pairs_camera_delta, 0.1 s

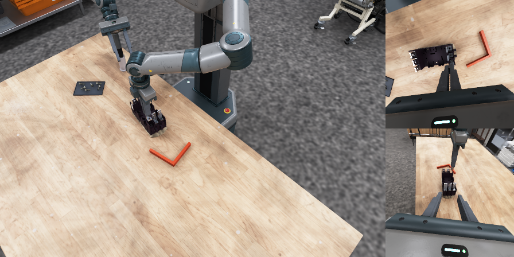R -305 -324 1293, 32 94 10, -91 33 -24, 50. L -192 -70 1199, -1 59 81, 59 66 -47, 4. Base. Camera 1083, 0 -59 -81

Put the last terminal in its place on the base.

R: position x=+0 y=+0 z=+0 | L: position x=+0 y=+5 z=+6 rotation rx=-0.1 ry=-0.1 rz=+0.0 grip=-4 | base forward=+0 left=+0 turn_left=+0.0
